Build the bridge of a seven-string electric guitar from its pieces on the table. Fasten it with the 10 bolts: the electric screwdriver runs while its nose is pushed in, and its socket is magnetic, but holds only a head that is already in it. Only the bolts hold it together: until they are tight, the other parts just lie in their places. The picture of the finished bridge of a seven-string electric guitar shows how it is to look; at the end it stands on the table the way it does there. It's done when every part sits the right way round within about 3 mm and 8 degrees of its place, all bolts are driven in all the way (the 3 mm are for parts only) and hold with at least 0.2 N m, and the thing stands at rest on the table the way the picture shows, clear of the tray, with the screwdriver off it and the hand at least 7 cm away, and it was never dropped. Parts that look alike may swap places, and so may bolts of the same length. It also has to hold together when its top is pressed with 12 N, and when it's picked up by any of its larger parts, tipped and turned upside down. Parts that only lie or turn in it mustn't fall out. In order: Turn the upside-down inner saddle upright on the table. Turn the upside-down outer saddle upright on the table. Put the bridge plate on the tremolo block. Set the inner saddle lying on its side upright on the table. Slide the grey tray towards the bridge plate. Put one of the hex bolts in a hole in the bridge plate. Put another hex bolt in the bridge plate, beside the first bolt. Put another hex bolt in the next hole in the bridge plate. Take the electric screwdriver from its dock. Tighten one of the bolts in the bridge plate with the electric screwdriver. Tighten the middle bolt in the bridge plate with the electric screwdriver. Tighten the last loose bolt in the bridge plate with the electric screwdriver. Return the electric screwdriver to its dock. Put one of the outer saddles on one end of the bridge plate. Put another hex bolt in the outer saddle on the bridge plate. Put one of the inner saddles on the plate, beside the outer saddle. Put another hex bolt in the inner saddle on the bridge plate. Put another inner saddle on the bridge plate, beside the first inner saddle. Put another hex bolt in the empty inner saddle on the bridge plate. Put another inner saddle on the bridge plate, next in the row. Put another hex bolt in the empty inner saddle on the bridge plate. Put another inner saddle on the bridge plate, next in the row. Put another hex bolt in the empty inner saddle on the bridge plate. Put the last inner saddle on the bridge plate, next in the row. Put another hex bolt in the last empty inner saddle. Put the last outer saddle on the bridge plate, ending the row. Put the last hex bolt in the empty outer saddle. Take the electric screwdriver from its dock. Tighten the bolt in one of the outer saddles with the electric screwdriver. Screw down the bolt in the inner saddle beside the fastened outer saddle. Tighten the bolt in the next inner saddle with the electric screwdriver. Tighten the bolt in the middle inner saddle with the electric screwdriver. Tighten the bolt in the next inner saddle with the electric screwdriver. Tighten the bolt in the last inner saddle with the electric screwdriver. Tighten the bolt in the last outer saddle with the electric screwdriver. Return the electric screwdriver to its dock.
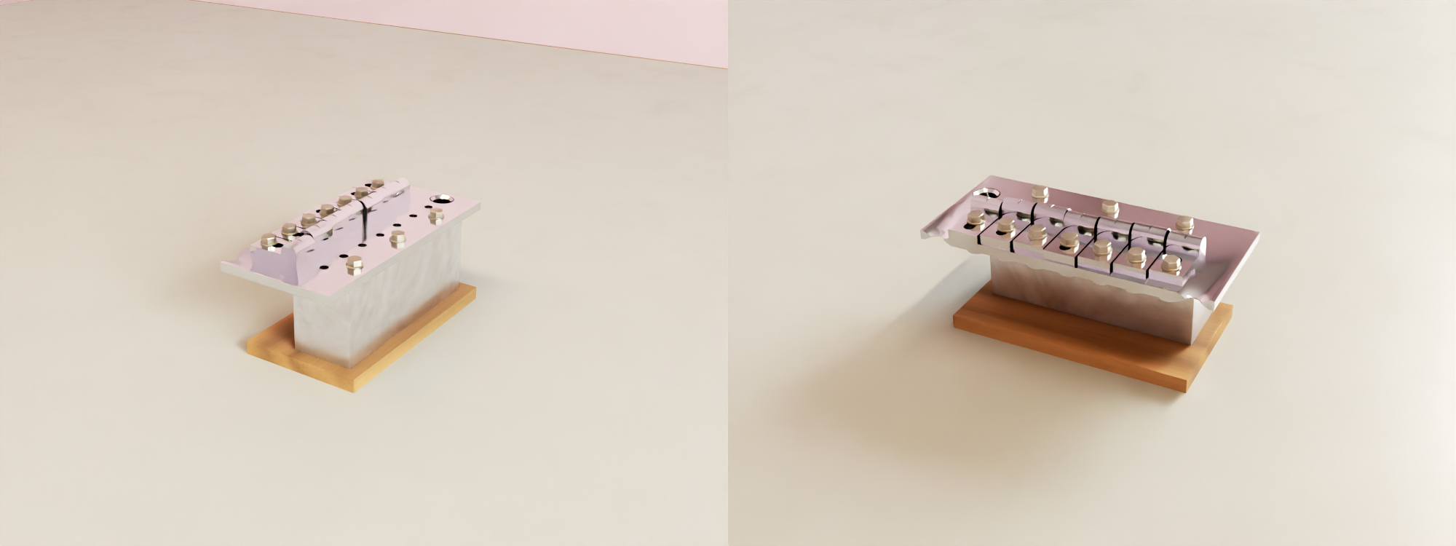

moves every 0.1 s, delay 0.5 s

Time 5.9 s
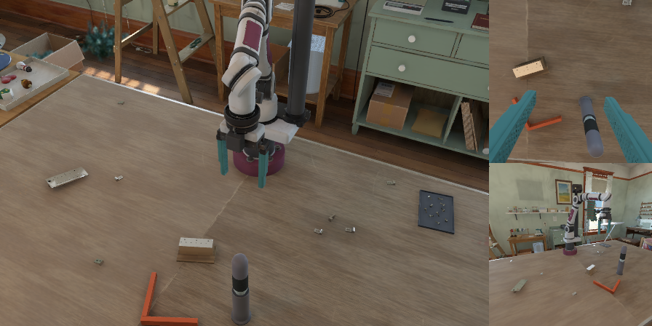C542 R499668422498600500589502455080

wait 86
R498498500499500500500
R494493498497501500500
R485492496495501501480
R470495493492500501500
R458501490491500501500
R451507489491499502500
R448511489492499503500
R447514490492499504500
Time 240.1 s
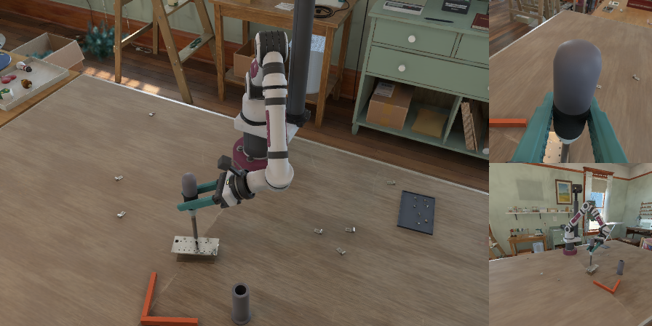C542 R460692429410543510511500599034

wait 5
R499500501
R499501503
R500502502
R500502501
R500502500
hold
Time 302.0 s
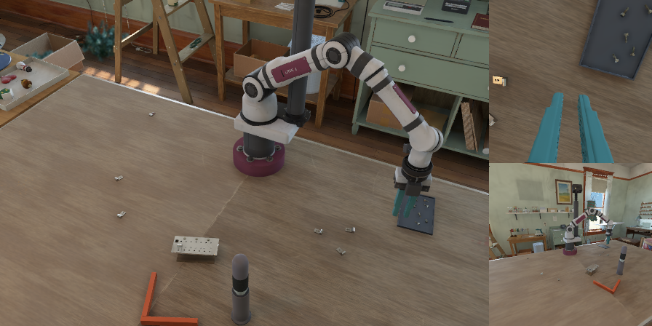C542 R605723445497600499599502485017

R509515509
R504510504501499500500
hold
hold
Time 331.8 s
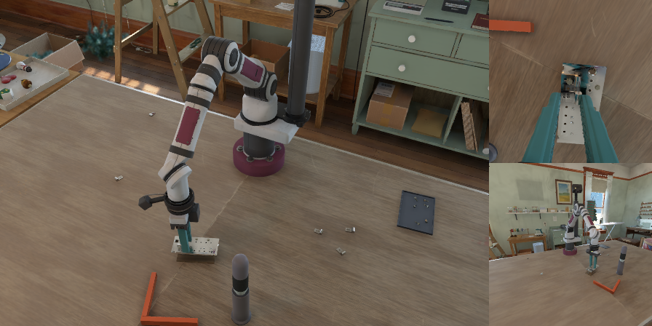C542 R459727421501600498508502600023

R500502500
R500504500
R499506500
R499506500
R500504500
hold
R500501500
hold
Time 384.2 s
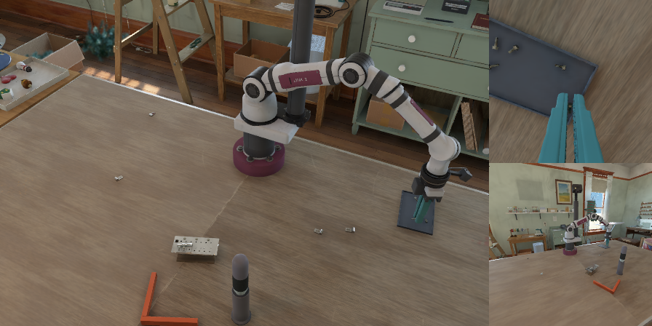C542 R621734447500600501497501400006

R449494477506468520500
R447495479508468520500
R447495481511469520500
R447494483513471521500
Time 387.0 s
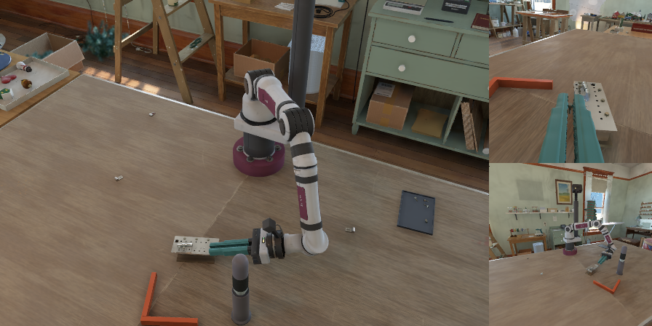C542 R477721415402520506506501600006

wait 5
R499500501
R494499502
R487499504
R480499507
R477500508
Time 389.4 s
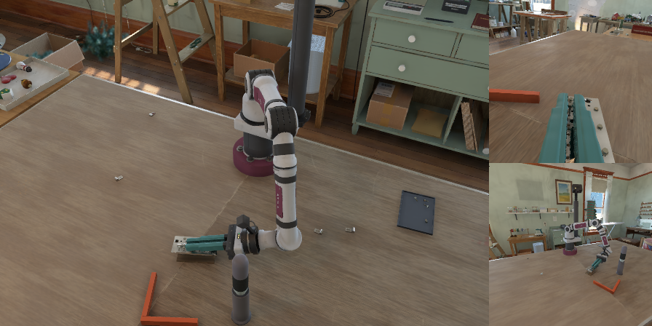C542 R462723420402519506506500600006

hold
hold
hold
hold
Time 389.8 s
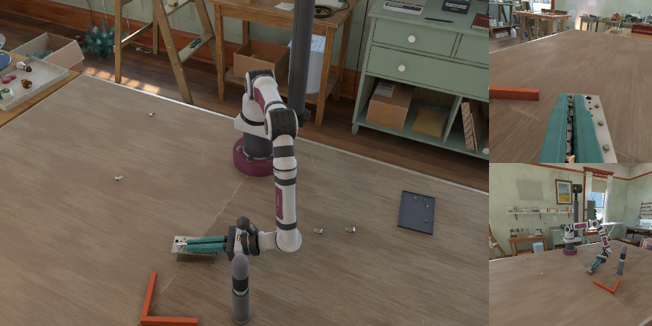C542 R462724420402519506506500600006

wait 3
R500500500500500500514
R500500500500500500505
hold
hold
R500498500
R501492500
R504485500
R511477498497500498500
R520475497492500495530
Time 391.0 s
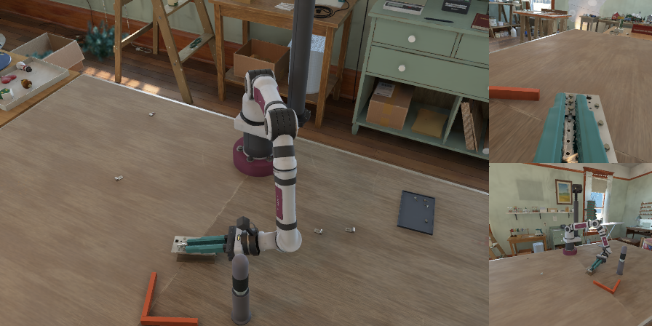C542 R462724420402519506506500600011

R535481498485501490500
R546490500480503485500
R551497502477506481500
R552500504476508478500
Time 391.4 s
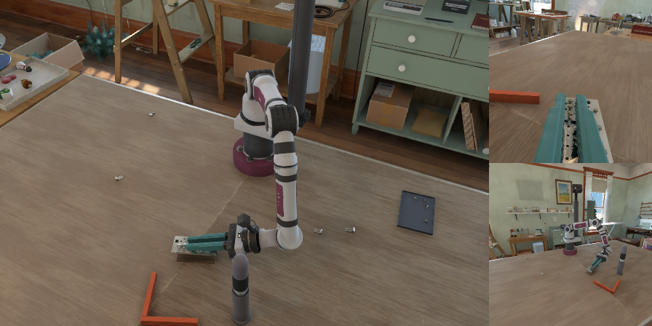C542 R463721420402520506506501600011

R553502505476511477500
R554503506477513476500
R554504507479515476500
R554506509481517475500
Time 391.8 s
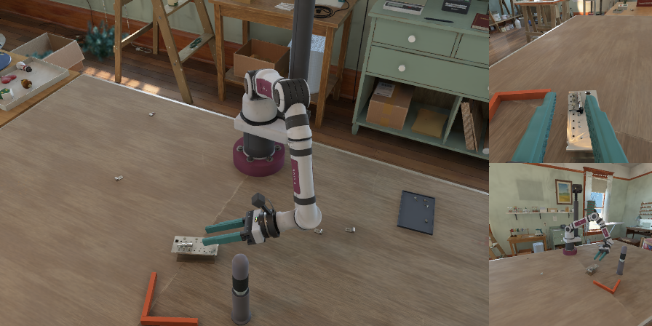C542 R477713419406534501508520598041

R554506510483519475500
R554506512485520475500
R554508512487522475500
R555509513488523475500
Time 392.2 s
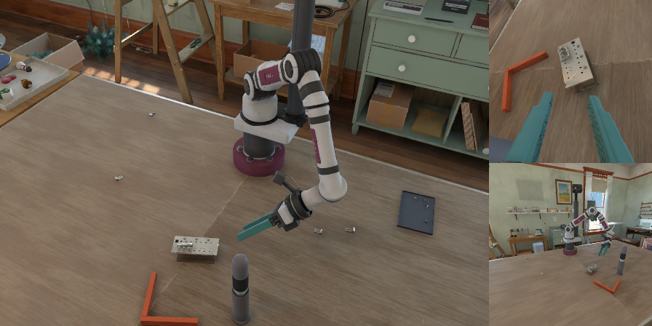C542 R499714422421562496532547582041

R555510515491525476500
R555510518493526477500
R554512520496526479500
R551514521498526480500
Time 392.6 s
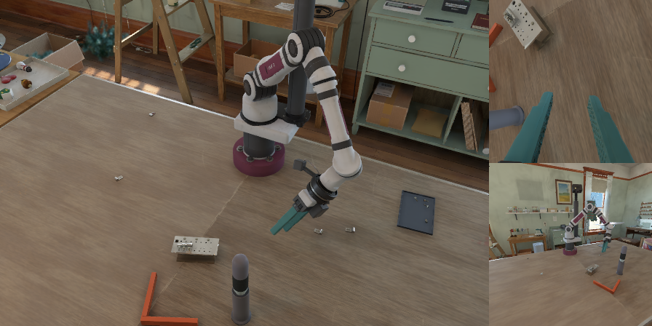C542 R519716426442582493563550559041

R546516520500524483500
R540517519501520486500
R530519516502514491500
R520519512503509495500
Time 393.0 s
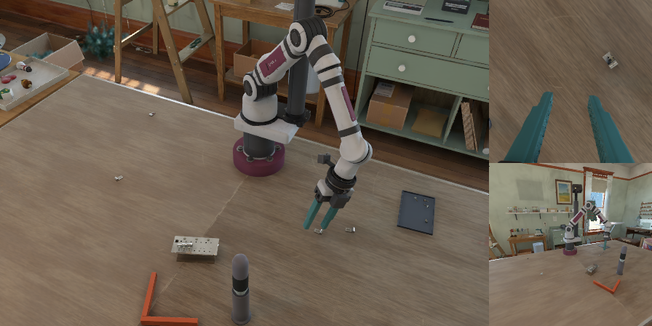C542 R546721434474596493594527520041

R511515507503504498500
R504511503
R501506501
hold
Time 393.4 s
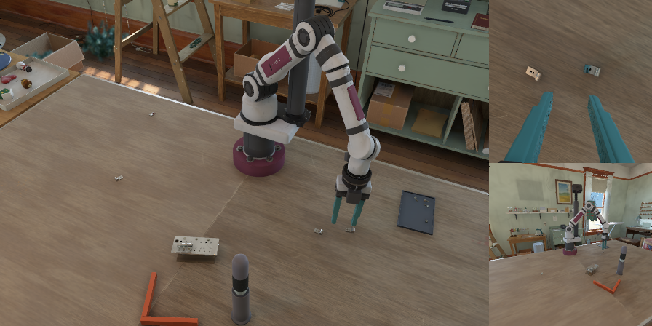C542 R567728442495600496599504486041

hold
hold
hold
hold
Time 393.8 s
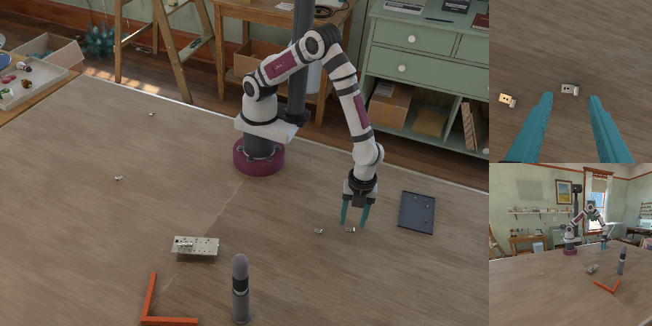C542 R573734445498600500598502478041

hold
hold
hold
hold
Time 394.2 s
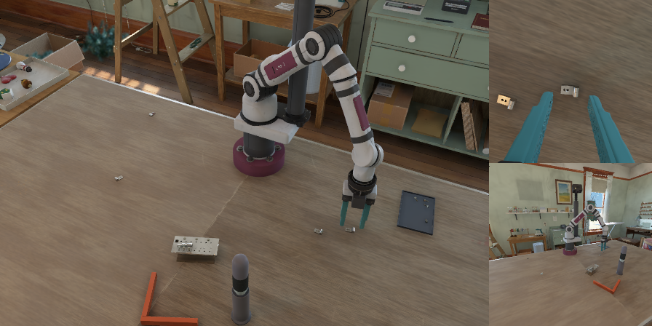C542 R573735445499600500598501478041

hold
R500502500
R500505499
R499509499501500501500
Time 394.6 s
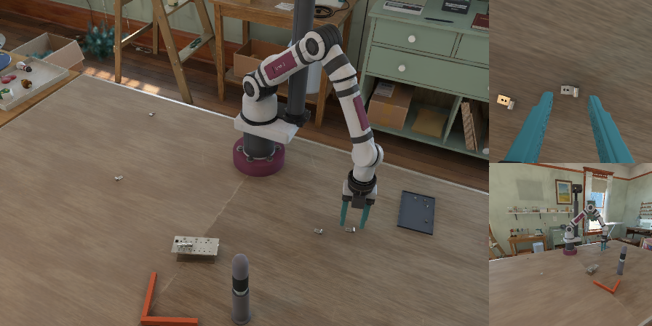C542 R573735445499600500598501478041

R499512499
R499512500500499500500
R500511500
R500508500
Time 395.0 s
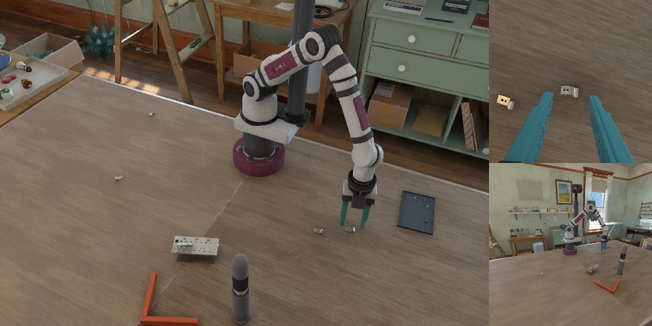C542 R573735445499600500598501478041

R500505500
hold
R500502500500500500476
hold
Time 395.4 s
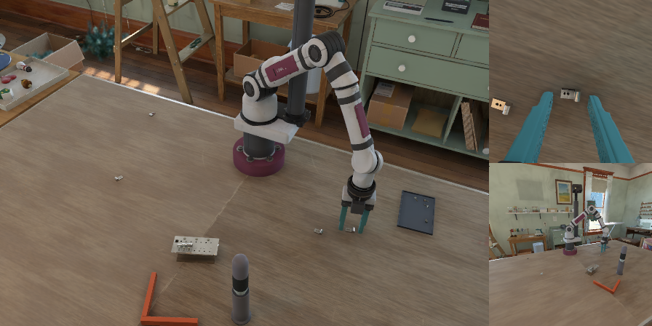C542 R573739445498600501598502478041

hold
hold
hold
hold
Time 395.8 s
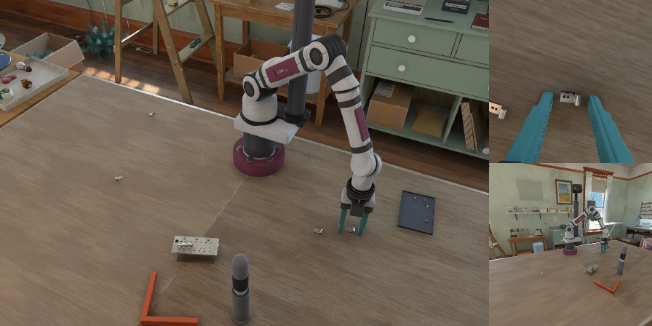C542 R573741445498600500598502479041

R499502500500500500492
hold
hold
hold
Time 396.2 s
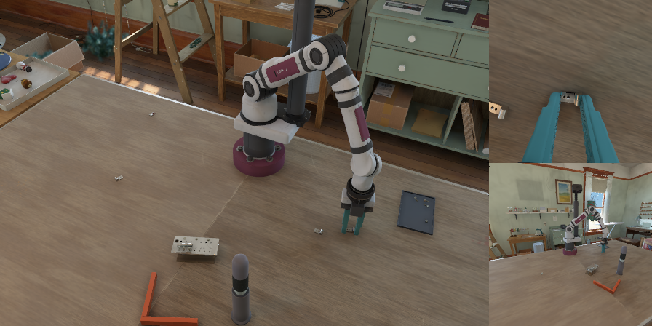C542 R573741445498600500598502479023

hold
hold
hold
hold
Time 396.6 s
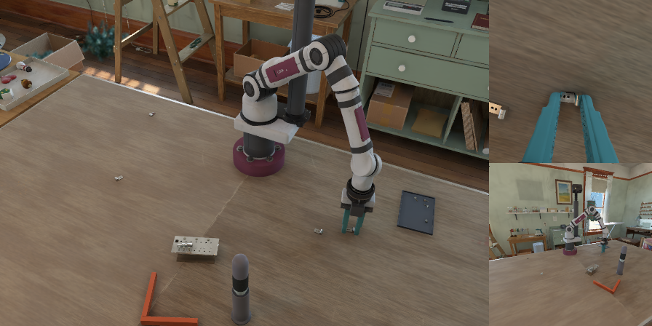C542 R573741445498600500598502479023

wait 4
R499497500
R498489499
R492477495499498499500
R485468490497495498500
R474469484497488499500
R462474479498481501500
R454480478498477502500
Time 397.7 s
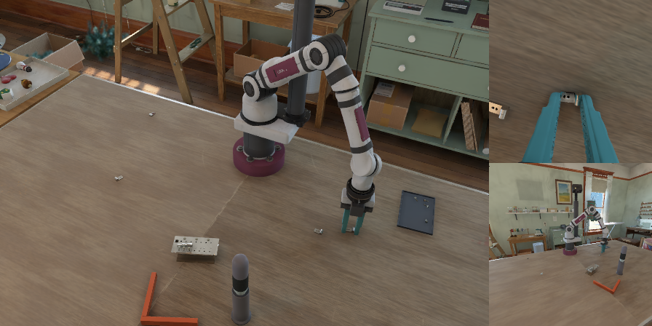C542 R573741445498600500598502479023

R450484478498475503500
R448487478499474503500
R447489479499473504500
R446491480499473504500
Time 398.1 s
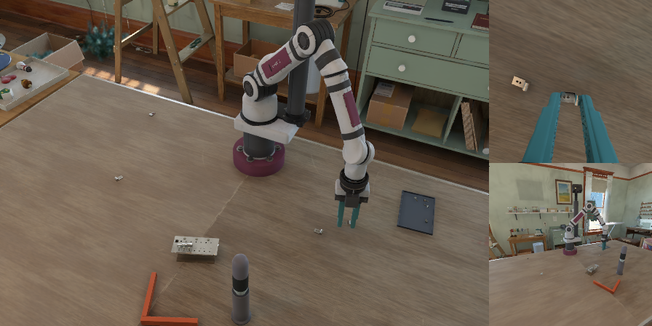C542 R566729441501600497599499488023

R445494482499472504500
R446496487499472504500
R447496491500473504500
R446498492500473503500
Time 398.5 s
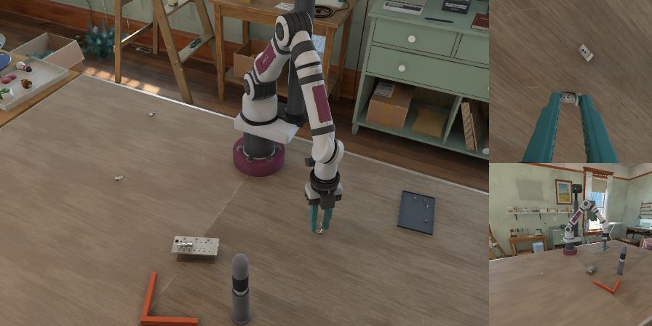C542 R544722432501600495597500524023

R444501493500472503500
R443502495500472503500
R443502496501473503500
R444505498501474503500
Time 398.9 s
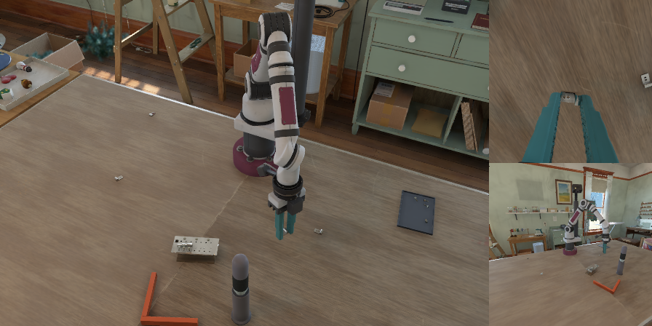C542 R523719425500600494582503557023

R447508500501475503500
R455511501501480502500
R464512501501485502500
R476512501501492501500
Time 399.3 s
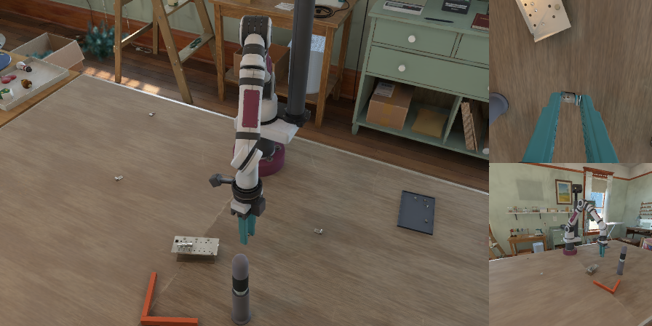C542 R495719421500600494548505587023

R487511501501497500500
R494508501
hold
hold
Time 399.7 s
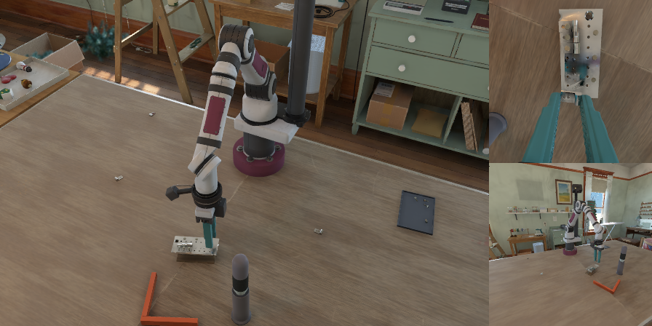C542 R475721420500600496518504598023

hold
hold
hold
hold
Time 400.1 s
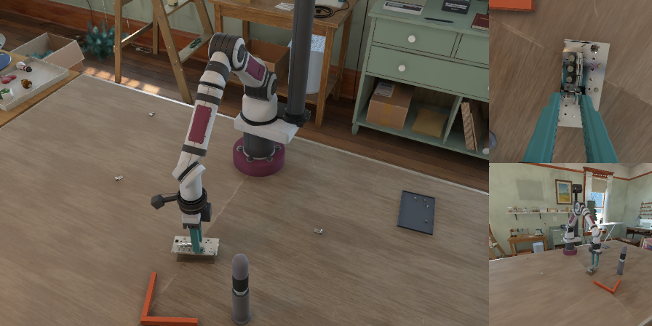C542 R466726421500600497507503600023

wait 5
R500502500
R499504500
R499506500
R499507499
R500505500
R500503500
hold
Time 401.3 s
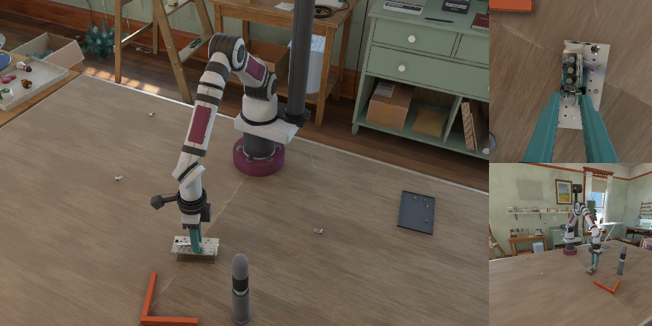C542 R466727421500600497508503600023

hold
hold
hold
hold
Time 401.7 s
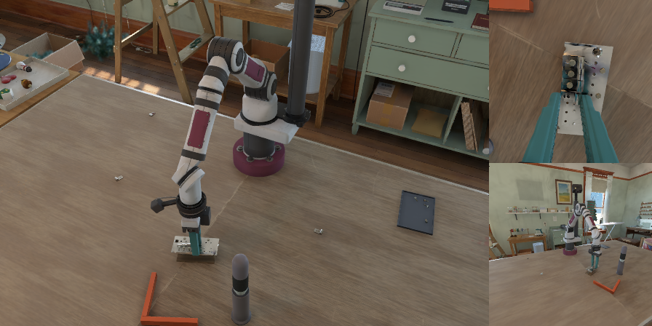C542 R465729420500600497508503600023

hold
R499501500
R499503500
R499505500
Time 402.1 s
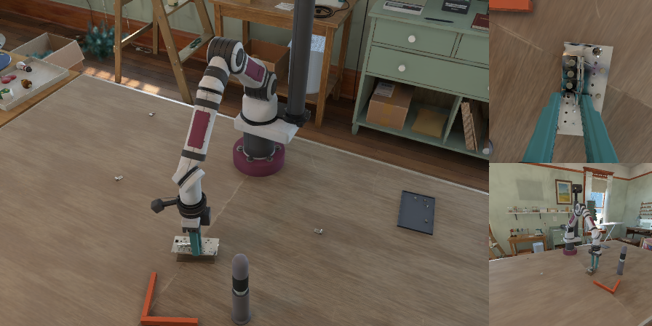C542 R466730420500600497508503600023

R500505500
hold
hold
hold
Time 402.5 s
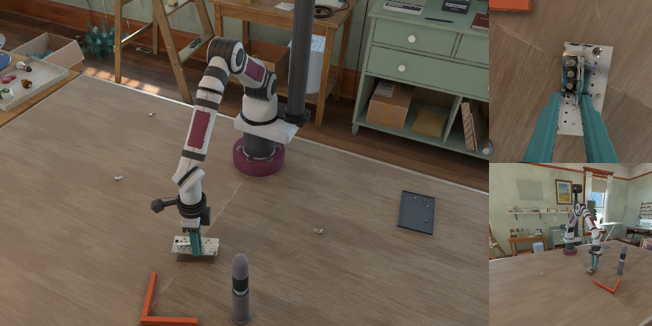C542 R465730420500600497508503600023

hold
hold
hold
hold
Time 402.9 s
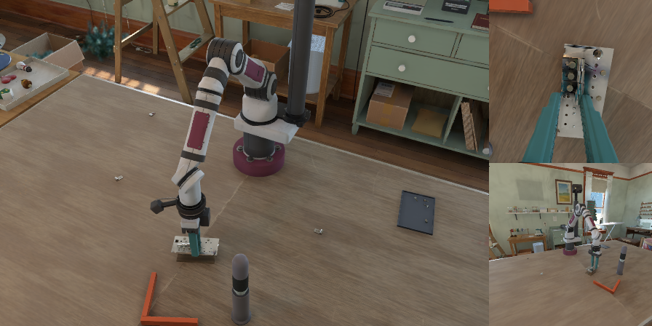C542 R465730420499600497508503600023

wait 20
R501504500500500500514
R501504500500500500507
hold
hold
R500500501
R500494501
R503485499
R511476495499499500500
R522474492499498501493
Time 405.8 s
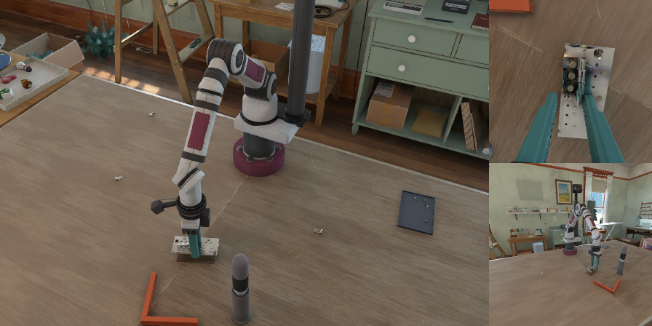C542 R465730420499600497508503600030

R537480491499499500500
R547487491
R551493491501501499500
R551496492
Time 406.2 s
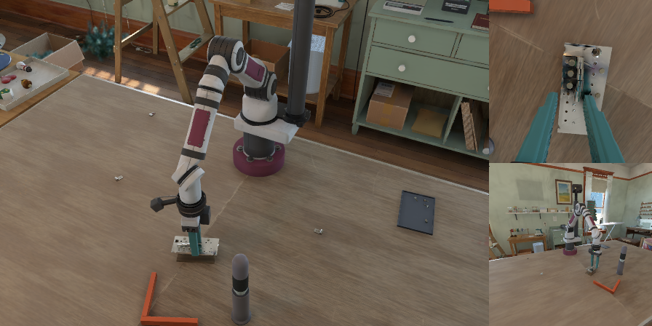C542 R466727420499600497508503600030

R551498494501501499500
R551499497502501498500
R553499500502501498500
R555499502501501499500
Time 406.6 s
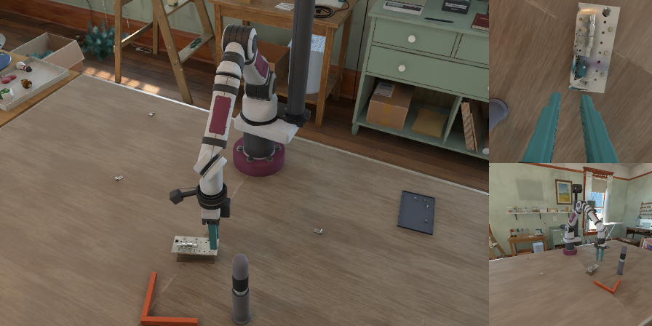C542 R477719417498600495506505600023

R556501502501501499500
R556503502501501499500
R555503503501501499500
R555503505501501499500
